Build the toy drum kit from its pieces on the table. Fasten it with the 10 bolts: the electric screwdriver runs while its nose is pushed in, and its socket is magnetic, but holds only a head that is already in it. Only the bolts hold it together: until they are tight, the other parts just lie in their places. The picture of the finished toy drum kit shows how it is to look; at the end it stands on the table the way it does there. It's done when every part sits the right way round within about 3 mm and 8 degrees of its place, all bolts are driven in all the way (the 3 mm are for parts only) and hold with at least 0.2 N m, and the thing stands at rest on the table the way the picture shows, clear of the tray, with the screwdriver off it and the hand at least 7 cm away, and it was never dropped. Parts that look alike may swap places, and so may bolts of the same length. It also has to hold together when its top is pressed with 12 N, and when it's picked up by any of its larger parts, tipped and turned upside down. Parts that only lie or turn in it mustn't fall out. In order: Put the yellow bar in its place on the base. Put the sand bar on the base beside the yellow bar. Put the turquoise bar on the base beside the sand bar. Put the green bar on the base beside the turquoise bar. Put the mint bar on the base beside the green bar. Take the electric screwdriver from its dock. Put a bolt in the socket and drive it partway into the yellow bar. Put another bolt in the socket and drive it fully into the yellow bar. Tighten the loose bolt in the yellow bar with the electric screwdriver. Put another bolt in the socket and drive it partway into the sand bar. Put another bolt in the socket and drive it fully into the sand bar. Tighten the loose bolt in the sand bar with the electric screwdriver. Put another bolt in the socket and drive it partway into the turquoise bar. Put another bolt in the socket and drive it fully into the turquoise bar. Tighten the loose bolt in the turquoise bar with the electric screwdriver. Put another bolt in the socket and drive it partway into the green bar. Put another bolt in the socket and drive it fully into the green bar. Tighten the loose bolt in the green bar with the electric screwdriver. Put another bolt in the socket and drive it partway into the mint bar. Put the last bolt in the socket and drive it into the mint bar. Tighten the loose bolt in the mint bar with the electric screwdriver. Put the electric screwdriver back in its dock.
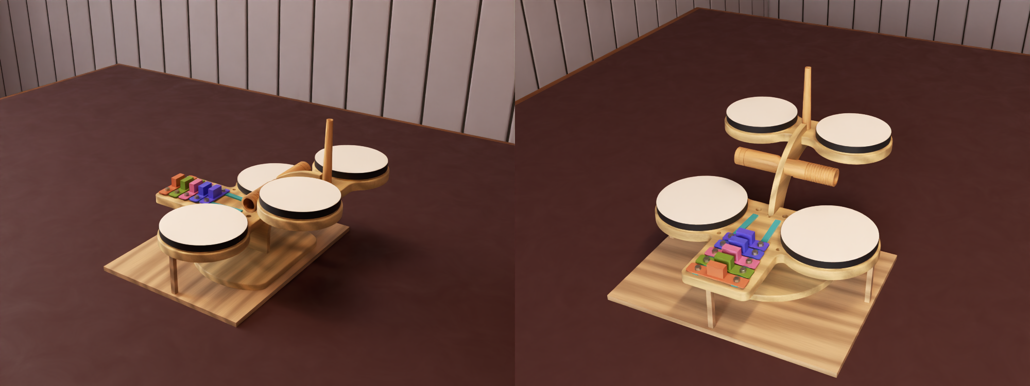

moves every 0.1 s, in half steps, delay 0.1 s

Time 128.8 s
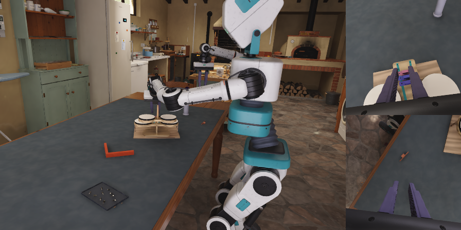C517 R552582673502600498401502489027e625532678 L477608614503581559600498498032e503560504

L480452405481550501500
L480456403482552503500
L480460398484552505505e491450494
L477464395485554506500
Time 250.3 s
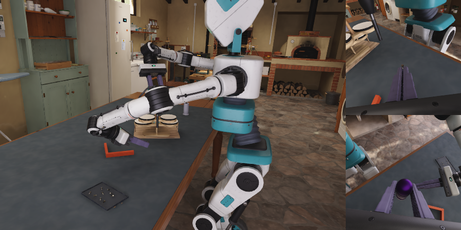C517 R486570537527579445409502458035e519531628 L477619520573545552559497419002e491558460

L525484581518490477500e511558514
L526484558510492487500e513536498
L525484537506496495500
L522490523502498499500e511510484
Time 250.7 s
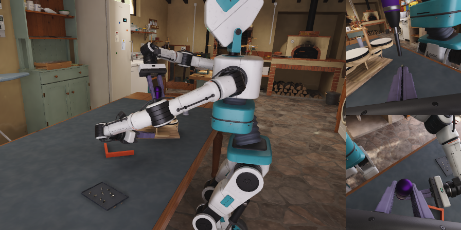C517 R486570537527579445409502458035e519531628 L482615536574528561564497423002e493566461

L515494514
hold
hold
L500500500
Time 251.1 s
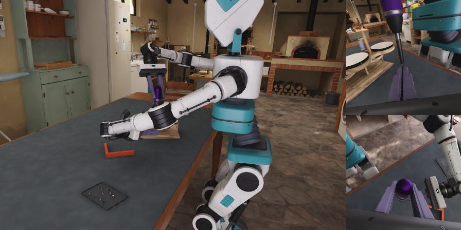C517 R486570537527579445409502458035e519531628 L485614538574527561564497423002e494567459

hold
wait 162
R501500502
R500504503
R498506501
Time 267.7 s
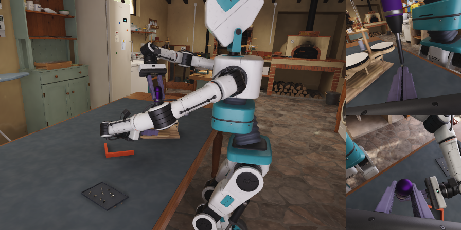C517 R486571537527579445409502458035e519531629 L485614538574528561564497423002e494567460

R500506500
R500504500
hold
R500500500
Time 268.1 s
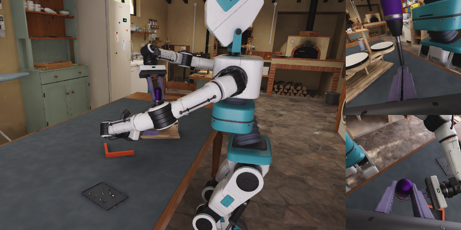C517 R486572537527579445409502458035e519532629 L485614538574528561564497423002e494567460

hold
R502500499
R503500500500498500500
R502500503500496500500
R501498504499492498500
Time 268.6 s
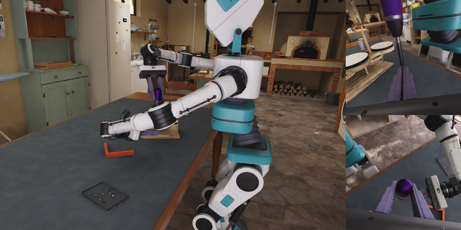C517 R487572537527579445410501457035e519532629 L485614538574528561564497423002e494567460

R500500503499490498500
R499500498500490500500
R500500497501496502500
R502498496500506500500
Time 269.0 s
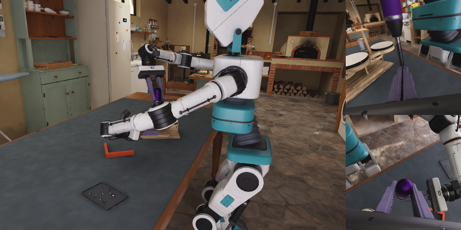C517 R486572537531579447413502452035e518532626 L485614538574528561564497423002e494567459

R500500500500514500500
R500500503498518501500
R500500503499516498500
R496500501499512498500
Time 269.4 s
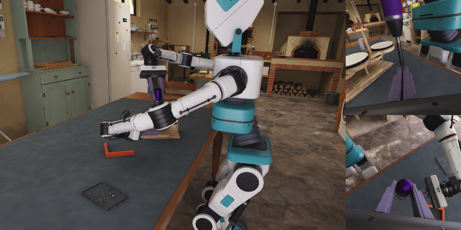C517 R486572537524579443407501462035e520532631 L485614538574528561564497423002e494567460

R499500498500504500500
R500500497500496500500
R502500499500490500500
R502500499500490500500
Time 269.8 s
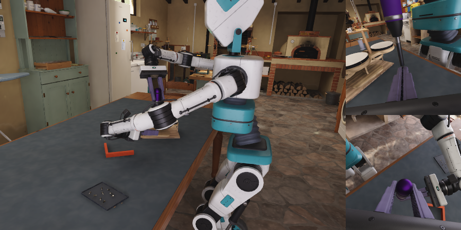C517 R486572537525579444408502461035e519532630 L485614538574528561564497423002e494567459

R503500500500492500500 L500498500502500499500
hold
hold
R500502500
hold
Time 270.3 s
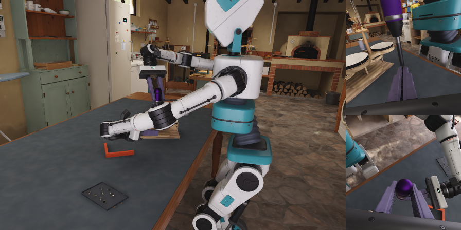C517 R486572537527579445409502458035e519532629 L485614538574528561564497423002e494567460

hold
hold
hold
hold
hold
hold
hold
R500500500
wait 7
R500500500500504500500
R500500500500514500500
R500500500500520500500
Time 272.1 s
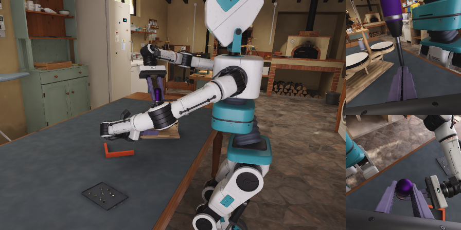C517 R486572537525579444408502462035e520532630 L485614538574528561564497423001e494567460

R497500500500522500500
R497500500500522500500
R497500500500522500500
R497500500500522500500
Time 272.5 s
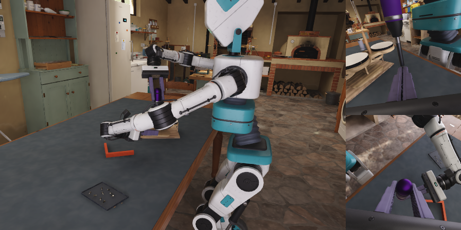C517 R486572537515579440402501478035e522531636 L485614538574527561564497423001e494567460

R497500500500522500500
R499500498500520500500
hold
hold
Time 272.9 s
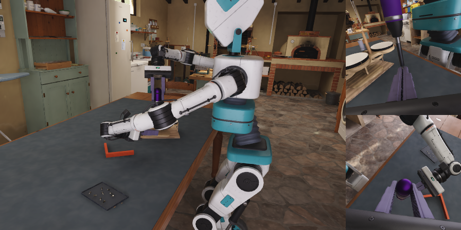C517 R485572537507579439400502491035e523529639 L485614538574527561564497423001e494567460

R500500500
hold
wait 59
R500500500500508500500
R498500501500518500500
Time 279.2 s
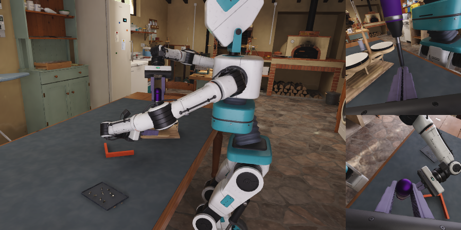C517 R485573537507579439400502492035e524528640 L485614538574527561564497423002e494567460

R498500501500522500500
R498500501500522500500
R497500500500522500500
R497500500500522500500
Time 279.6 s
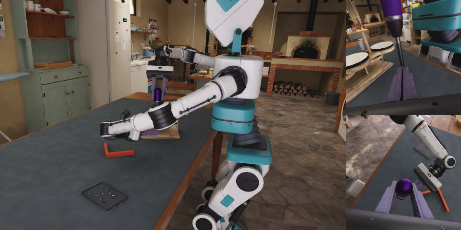C517 R485573537496579438400502508035e526525643 L485614538574527561564497423002e494567460

R497500500500522500500
R498498501500522500500
R498498501500516500500
hold
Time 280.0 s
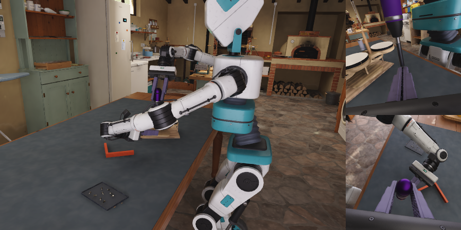C517 R485572537486579440403502525035e528521644 L485614538574527561564498423002e494567460

hold
R500500500
hold
hold
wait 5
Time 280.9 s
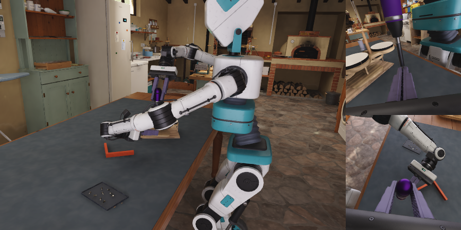C517 R484573537486579440403502526035e528521644 L485614538574527561564497423002e494567460

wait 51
R502500499500502500500e502484496
R503500498500510500500e523418483
R502500499500518500500e544366462
R499498498502522499500e551366445
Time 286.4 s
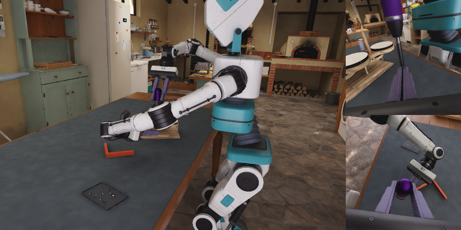C517 R485573537481579441405501532035e533505641 L485614538574527561564497423001e494567460

R497498500502524499500e550390436
R497498502500524500500e548410434
R498498501500524500500
R498496501500524500500
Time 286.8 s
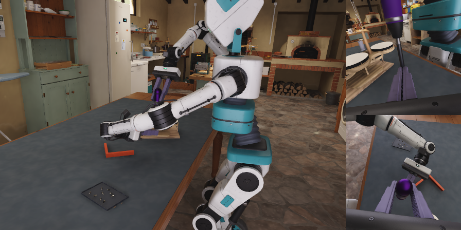C517 R484573537471579446413502549035e543485627 L485614538574527561564498423001e494567460

R498498501500520500500
R498496501500512500500
hold
hold
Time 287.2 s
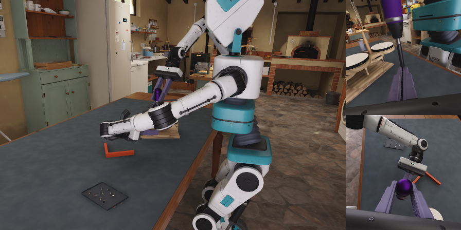C517 R483573537466579449418502557035e548479619 L485614538574527561564498423002e494567460

hold
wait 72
R500494500 L500502500498500501514
R501482502e511490494 L500502500498500501511
R500466507 L498502497
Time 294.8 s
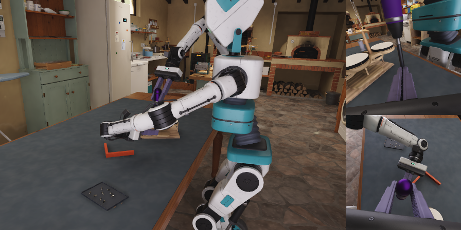C517 R483573537466579449418502557035e548479619 L485614538574527561564497423002e494567460

R498448521503498500500 L488502491
R495430536506496501500 L480500490498498504500
R491418549508496501500 L472484503486494515500
R493416555508494501500 L471468519473488527500
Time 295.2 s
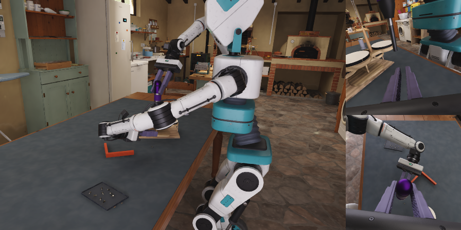C517 R482560543467580451417500555035e554476626 L482614537573531561565497424013e493564459

R493420565508492501500 L475454536465484536500
R490430577509490498500 L476450548460480540500
R488444588508486497500 L470450554457478539500
R486462595506484495500 L469456555456476535500
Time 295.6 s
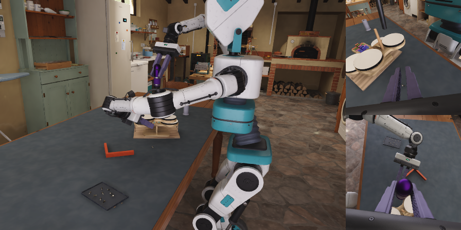C517 R481543558470584454413496550035e558478637 L476604545552564556575497434013e492549454

R486484600505480496500 L468464564455472533500e471420549
R488504601504478495500e487546560 L467470569455468530500
R489522600498476494500 L465474581458466524500e466426602
R489538596495476494500 L464484589463462517500
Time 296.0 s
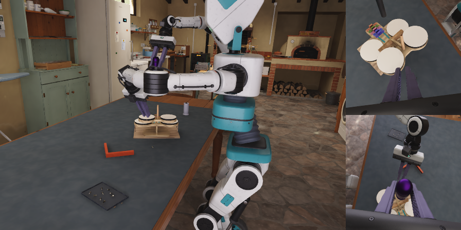C517 R478541580481586453406499535035e556487650 L469596560523590537588497453013e485533470

R489548586493478498500 L463488597474460512500
R493566575493480500500 L467506597486460505500
R492574566493482500500 L467520597501460502500e499500590
R493580558493484500500 L471536596512462499500
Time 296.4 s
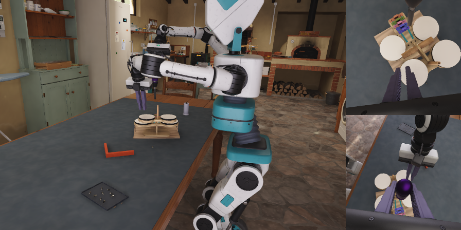C517 R476553598491583445402501519035e553500661 L462595581508596526598497480013e483527495

R493582548491486502500 L472550590522466499500
R495578541491488502500 L473562582527470500500
R498566531494490502500 L476568568527474500500
R499548518497494502500 L482562553523480501500
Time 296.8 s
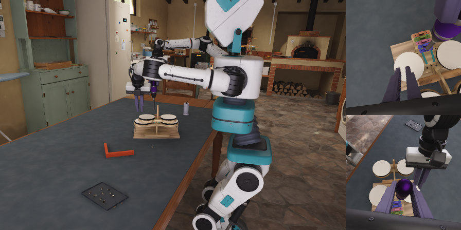C517 R475571608496579439400502509035e551512666 L456606600501591541600497504013e483537504

R499532508e494510502 L490548530516488501500
R500522503 L497532510
R500510500 L499516498
hold
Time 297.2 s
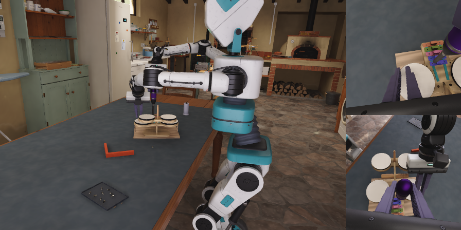C517 R474578610496579438400501507035e550514667 L454615606497587548599497511013e483542505

hold
L500500500
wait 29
R502502499 L500504500
R502506499 L500508500500498500500
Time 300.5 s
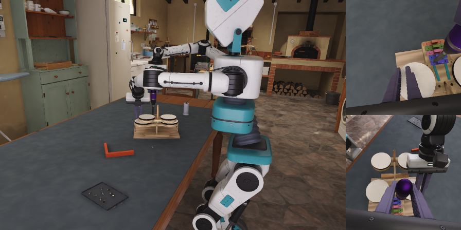C517 R474579610496579439400501507035e550514667 L454616606497587549599497511013e483542504

R502508499499500498500 L500510500
R502506499 L502510499
R502502499 L502512499e500498500
Re499498498 L502510499
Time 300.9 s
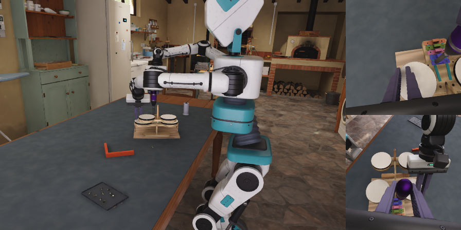C517 R475580609497579438400502507035e550516667 L454617606497587549599497512013e483543504

L500512500500500500500
hold
R500502500 L502512499
hold
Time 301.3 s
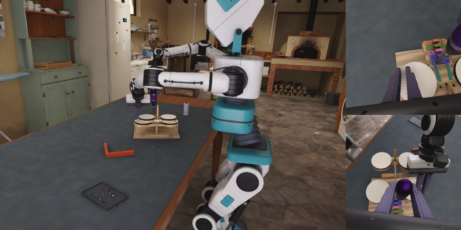C517 R475580609497579438400501507035e550515667 L454617606496587550599497512013e483542504

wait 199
L502508499
L502496499
L506478495497506500500
L515452487498522501500
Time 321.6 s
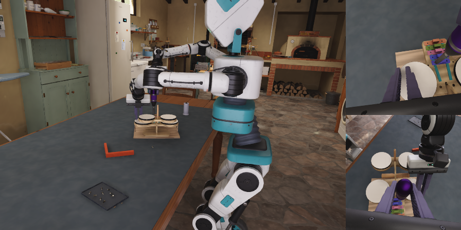C517 R475581609497579438400502507035e550515667 L454617606497587549599497511013e483541504

L524436475497542502500
L536428461494562502500
L543424454493576500500
L543426451493580500500
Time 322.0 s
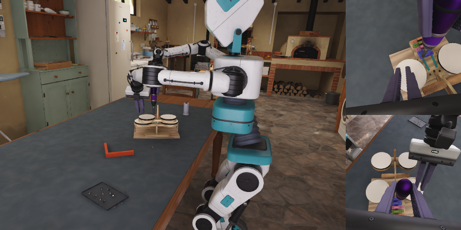C517 R475580609497579438400502507035e550515667 L460603599512589544597499476013e482537500

L543432451494582502500
L540440450492582503500e505472531
Re497500500 L536448448494582505500
L535454449495582506500e509472536
